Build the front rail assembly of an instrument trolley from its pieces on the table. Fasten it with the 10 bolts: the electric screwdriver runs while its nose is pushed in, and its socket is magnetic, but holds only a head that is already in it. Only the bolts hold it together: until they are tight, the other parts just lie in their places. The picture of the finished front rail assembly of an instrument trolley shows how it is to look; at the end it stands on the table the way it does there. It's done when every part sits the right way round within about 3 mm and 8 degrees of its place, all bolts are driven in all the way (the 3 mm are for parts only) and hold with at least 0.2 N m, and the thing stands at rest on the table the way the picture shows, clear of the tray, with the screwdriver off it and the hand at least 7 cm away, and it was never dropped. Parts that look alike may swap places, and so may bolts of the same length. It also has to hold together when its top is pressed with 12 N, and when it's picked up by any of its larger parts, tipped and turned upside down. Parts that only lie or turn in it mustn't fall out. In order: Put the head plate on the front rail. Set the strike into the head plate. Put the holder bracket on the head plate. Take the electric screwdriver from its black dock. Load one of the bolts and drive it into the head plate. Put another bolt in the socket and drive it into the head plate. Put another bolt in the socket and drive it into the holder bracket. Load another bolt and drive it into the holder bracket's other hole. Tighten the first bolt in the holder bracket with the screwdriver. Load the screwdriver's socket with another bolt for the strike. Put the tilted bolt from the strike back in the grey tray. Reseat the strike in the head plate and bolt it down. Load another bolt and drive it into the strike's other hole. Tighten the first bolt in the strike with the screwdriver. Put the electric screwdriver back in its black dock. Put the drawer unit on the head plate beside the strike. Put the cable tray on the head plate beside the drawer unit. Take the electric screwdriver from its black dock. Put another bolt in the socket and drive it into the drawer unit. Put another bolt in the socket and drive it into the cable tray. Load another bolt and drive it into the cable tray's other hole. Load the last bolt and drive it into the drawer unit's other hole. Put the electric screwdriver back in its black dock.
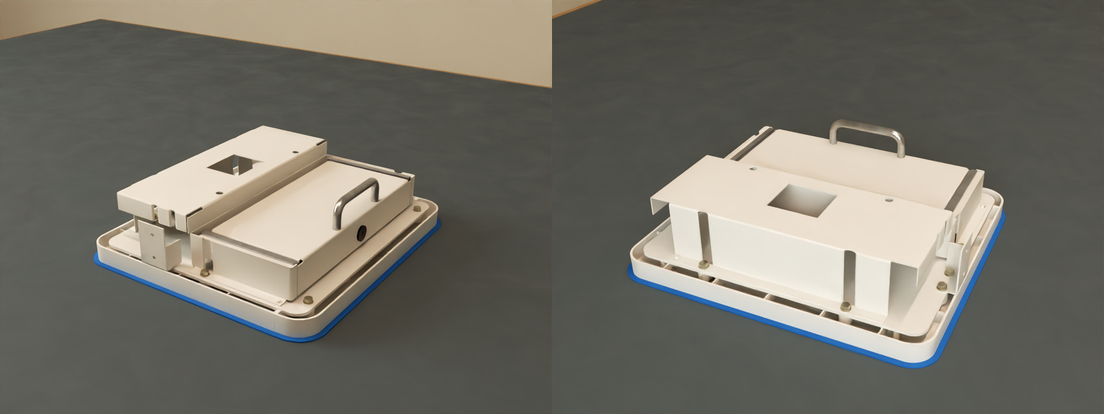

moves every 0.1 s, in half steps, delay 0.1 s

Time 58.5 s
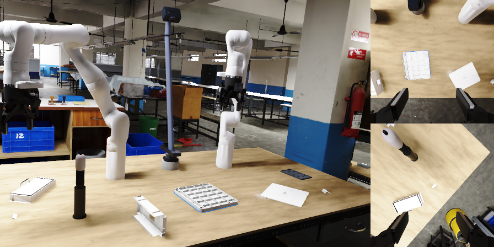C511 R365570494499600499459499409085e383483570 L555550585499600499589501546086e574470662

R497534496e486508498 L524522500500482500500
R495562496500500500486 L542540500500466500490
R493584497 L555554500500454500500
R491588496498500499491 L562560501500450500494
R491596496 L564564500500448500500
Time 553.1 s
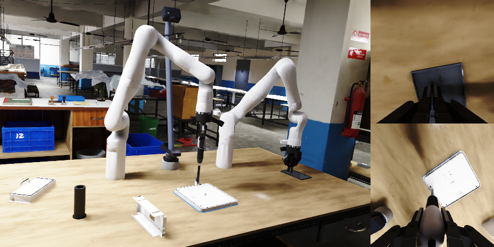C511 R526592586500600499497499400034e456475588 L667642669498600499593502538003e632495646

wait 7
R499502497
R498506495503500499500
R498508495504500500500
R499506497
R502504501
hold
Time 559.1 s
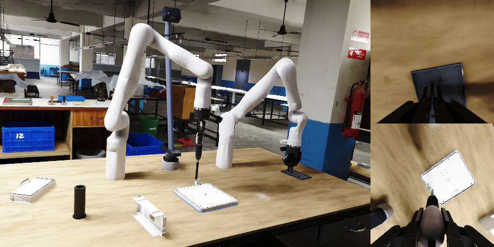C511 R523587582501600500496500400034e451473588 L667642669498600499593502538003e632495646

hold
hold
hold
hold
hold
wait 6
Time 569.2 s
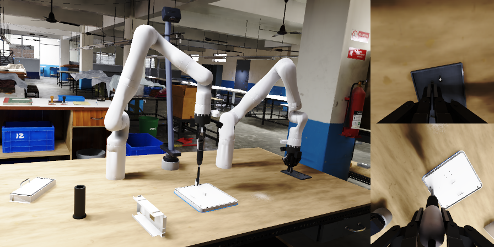C511 R525594585502600500496500400034e455475587 L667642669498600499593502538003e632495646

hold
hold
hold
hold
hold
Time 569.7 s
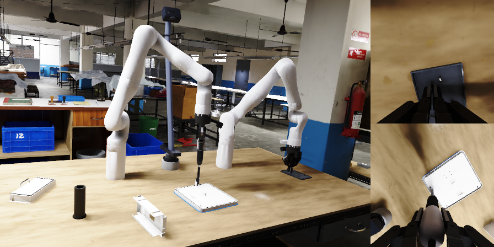C511 R525594585502600499496499400034e455475586 L667642669498600499593502538003e632495646

hold
hold
hold
hold
hold
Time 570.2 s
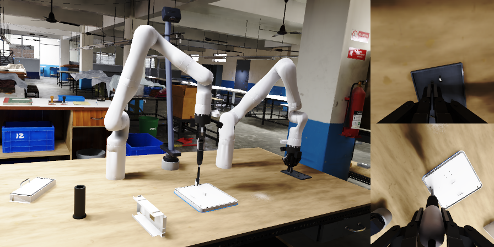C511 R525594585502600499496499400034e455475586 L667642669498600499593502538003e632495646

hold
hold
hold
hold
hold
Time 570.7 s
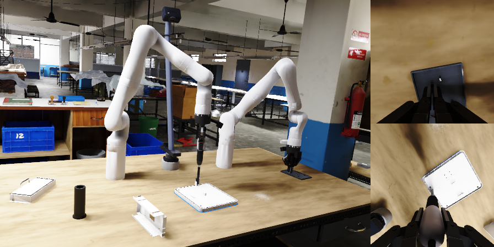C511 R525594585502600499496499400034e455475586 L667642669498600499593502538003e632495646

hold
hold
hold
hold
hold
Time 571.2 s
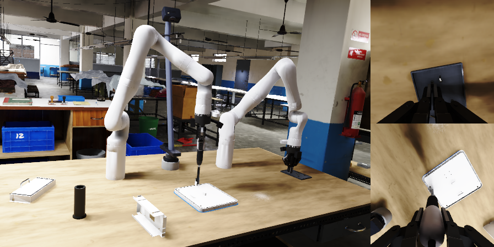C511 R525594585502600499496499400034e455475586 L667642669498600499593502538003e632495646

R499492502
R499476502
R497466501
R501458498
R496472489499500502500
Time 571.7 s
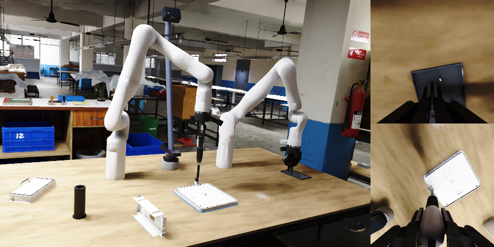C511 R525590585502600500496500400034e453474587 L667642669498600499593502538003e632495646

R490488480
R490498480499500502500
hold
hold
hold
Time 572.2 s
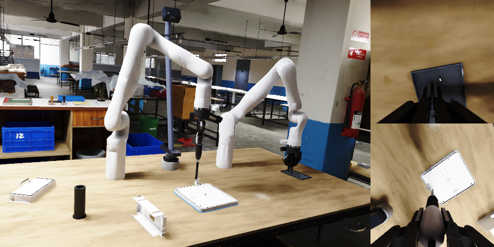C511 R523587582501600500496500400034e451473587 L667642669498600499593502538003e632495646

hold
hold
hold
hold
hold
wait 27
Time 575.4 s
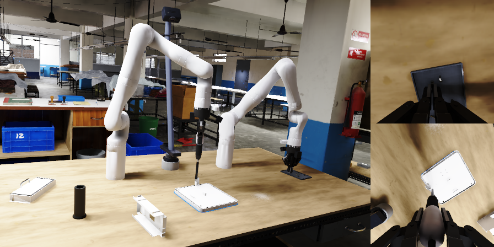C511 R523587582501600499496499400034e451474587 L667642669498600499593502538003e632495646

hold
hold
hold
hold
hold
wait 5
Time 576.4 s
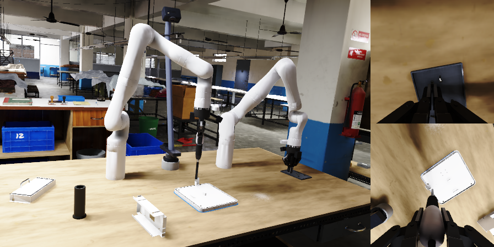C511 R523587582501600499496499400034e451474587 L667642669498600499593502538003e632495646

hold
hold
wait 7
R501498503
R508498511
R517498521
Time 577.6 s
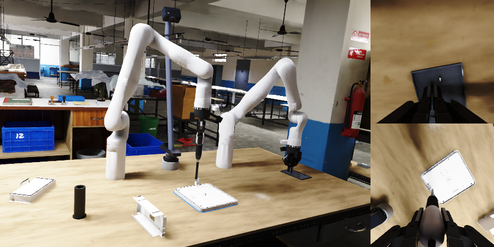C511 R523587582501600499496499400034e451474587 L667642669498600499593502538003e632495646

R514498518
R506500507
R500502500
R500506500
R500510500
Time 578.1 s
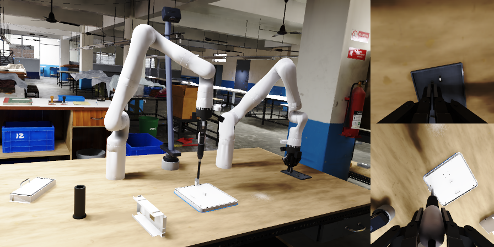C511 R526587585501600499497499400034e454474587 L667642669498600499593502538003e632495646

R500514500
R498514499
R500514500
R500510500
R500506500
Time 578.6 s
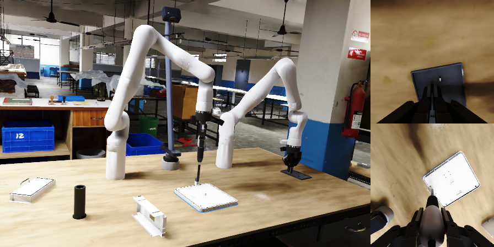C511 R526591585501600499496499400034e455475586 L667642669498600499593502538003e632495646

hold
hold
hold
hold
hold
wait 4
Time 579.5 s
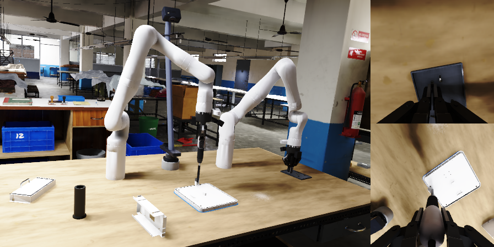C511 R526592585501600499496499400034e455475586 L667642669498600499593502538003e632495646

hold
hold
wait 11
R500502500
R500506500
R500508500
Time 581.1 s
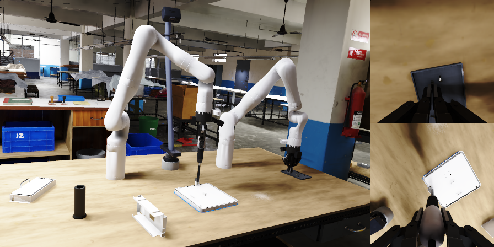C511 R526592585501600499496499400034e456475586 L667642669498600499593502538003e632495646

R500506500
R500506500
R500504500
R499502502
R498504504
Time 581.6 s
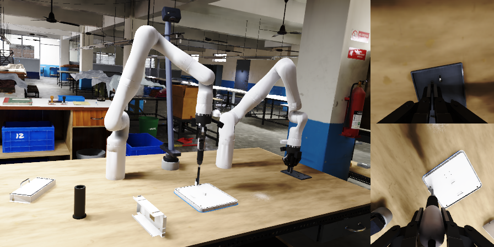C511 R526594585501600499496499400034e456475586 L667642669498600499593502538003e632495646

hold
hold
R499506502
hold
R499508502
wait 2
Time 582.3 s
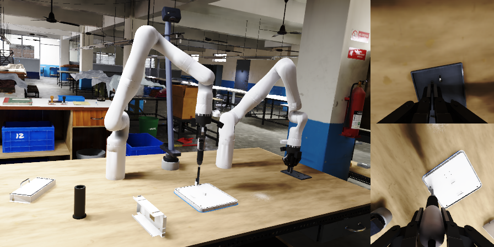C511 R526594586501600499496499400034e456475586 L667642669498600499593502538003e632495646

hold
hold
hold
hold
hold
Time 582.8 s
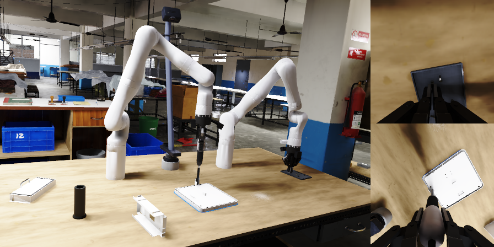C511 R526595586500600499496499400034e457475586 L667642669498600499593502538003e632495646

R500498500
hold
hold
hold
hold
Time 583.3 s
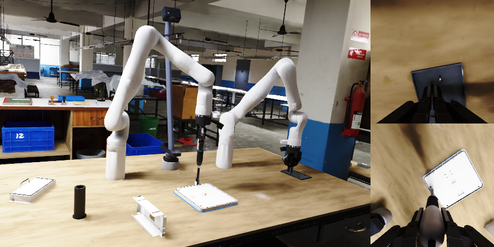C511 R526595586500600499496499400034e457475586 L667642669498600499593502538003e632495646

hold
hold
hold
hold
hold
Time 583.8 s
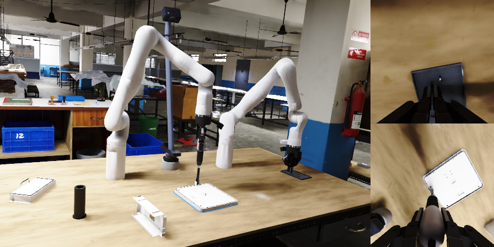C511 R526595586500600499496499400034e457475586 L667642669498600499593502538003e632495646

hold
hold
hold
hold
hold
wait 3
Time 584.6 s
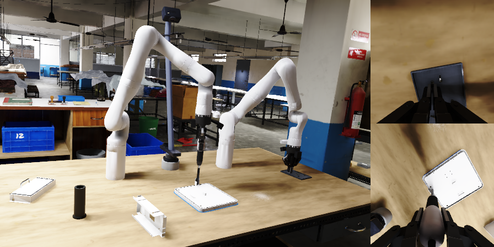C511 R526595586500600499496499400034e457475586 L667642669498600499593502538003e632495646

R500492500
R500478500
R500464500
R500460500
R496466494
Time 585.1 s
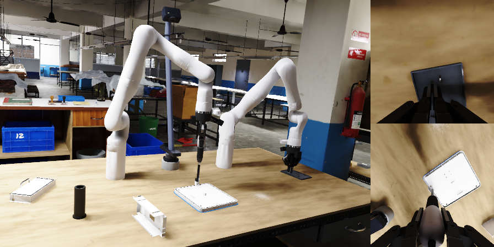C511 R525590586501600499497499400034e455475587 L667642669498600499593502538003e632495646

R489480481
R485494475
R490500484
hold
hold
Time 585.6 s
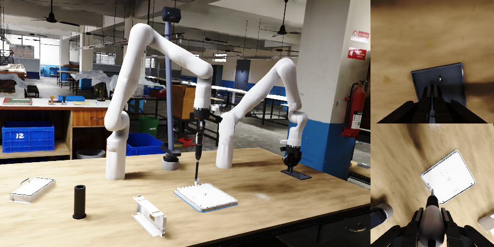C511 R523587582501600500496500400034e451473587 L667642669498600499593502538003e632495646

hold
hold
hold
hold
hold
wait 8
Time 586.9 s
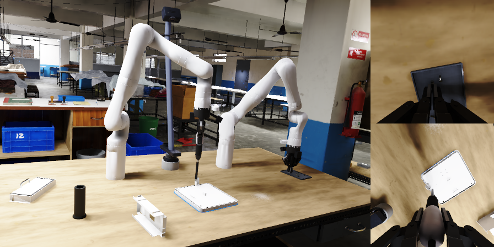C511 R523587582501600499496499400034e451473587 L667642669498600499593502538003e632495646

hold
hold
hold
hold
hold
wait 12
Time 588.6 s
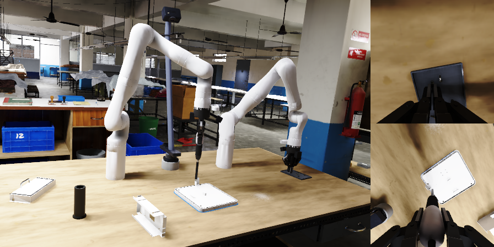C511 R523587582501600499496499400034e451473587 L667642669498600499593502538003e632495646

hold
hold
hold
hold
hold
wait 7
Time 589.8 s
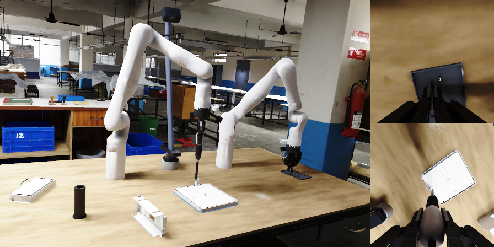C511 R523587582501600499496499400034e451473587 L667642669498600499593502538003e632495646

hold
hold
hold
hold
hold
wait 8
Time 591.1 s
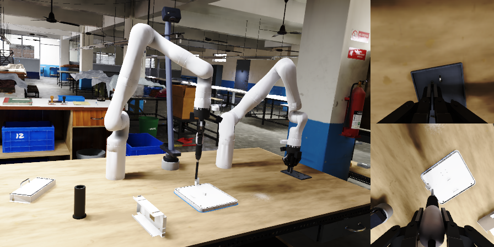C511 R523587582501600499496499400034e451473587 L667642669498600499593502538003e632495646

hold
hold
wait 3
R505498504
R509498513
R511498519
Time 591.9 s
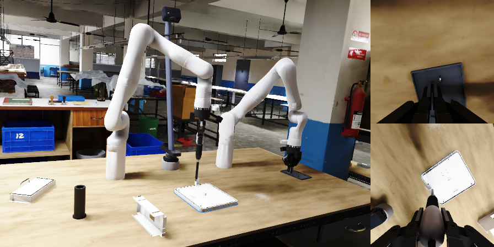C511 R524587583501600499496499400034e451474587 L667642669498600499593502538003e632495646

R508498515
R506498510
hold
R500500500
R500504500
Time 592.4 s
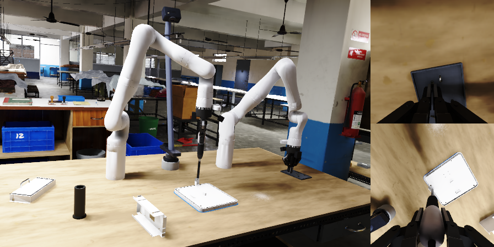C511 R526587586501600499497499400034e453474587 L667642669498600499593502538003e632495646

R500508500
R500512500
R498516499
R500516500
R500510500
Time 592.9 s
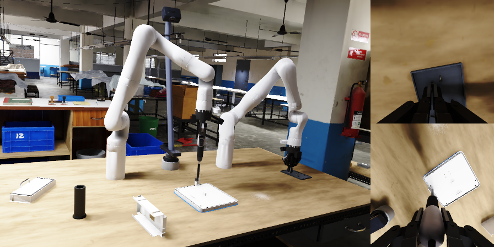C511 R525590586501600499497499400034e454474587 L667642669498600499593502538003e632495646

R500506500
hold
R500500500
hold
hold
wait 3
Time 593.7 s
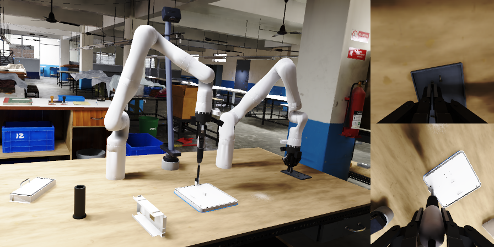C511 R525592586501600499496499400034e455475586 L667642669498600499593502538003e632495646

hold
hold
hold
hold
hold
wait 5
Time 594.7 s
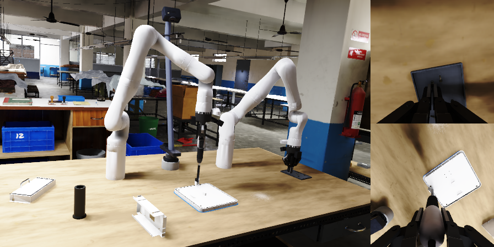C511 R525592586501600499496499400034e455475586 L667642669498600499593502538003e632495646

hold
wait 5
R500502500
R500508500
R500510500
R500506500
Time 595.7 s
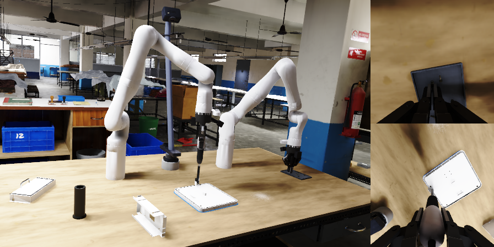C511 R525593586501600499496499400034e456475586 L667642669498600499593502538003e632495646

R500502500
R500504500
hold
R503502499501500503500
R504500500
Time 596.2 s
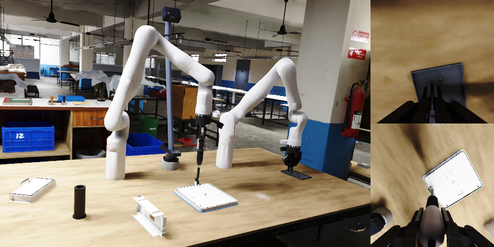C511 R526594586500600499496499400034e456475586 L667642669498600499593502538003e632495646

hold
hold
R500500500
hold
hold
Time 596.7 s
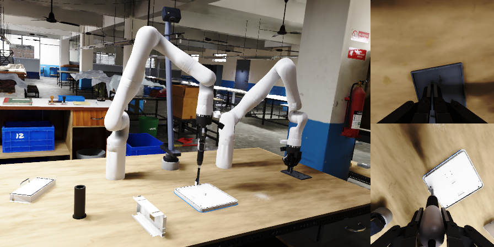C511 R526595586500600500496500400034e458476585 L667642669498600499593502538003e632495646

hold
hold
hold
hold
hold
hold
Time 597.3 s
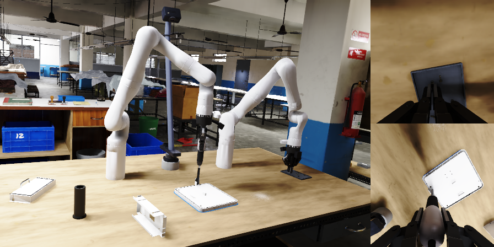C511 R526595586499600500496500400034e458476585 L667642669498600499593502538003e632495646

hold
hold
hold
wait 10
R500502500
R500508500
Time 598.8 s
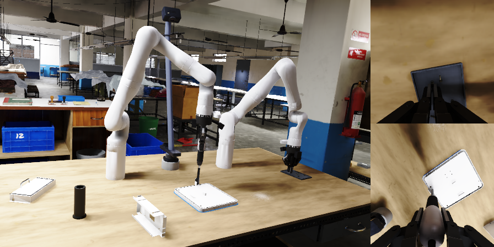C511 R526595586500600500496500400034e458476585 L667642669498600499593502538003e632495646

R500514500
R497514501
R497512501
hold
R500510500
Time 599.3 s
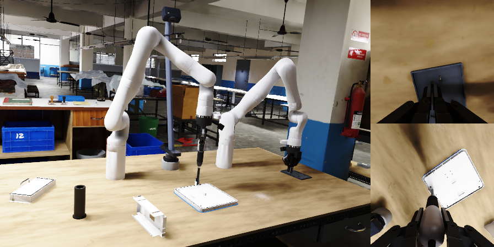C511 R526596586499600500496500400034e458476585 L667642669498600499593502538003e632495646

hold
R500512500
hold
hold
hold
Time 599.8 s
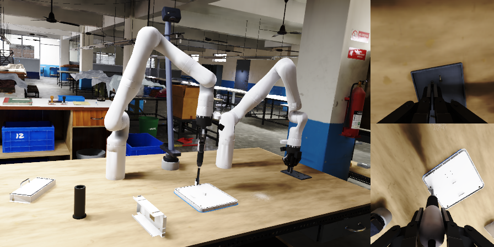C511 R526596586499600500496500400034e459476585 L667642669498600499593502538003e632495646

hold
hold
hold
R498512499
hold
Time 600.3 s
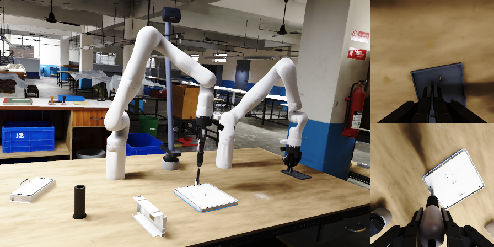C511 R526596586499600500496500400034e459476585 L667642669498600499593502538003e632495646

hold
hold
R499512502
hold
L500490500
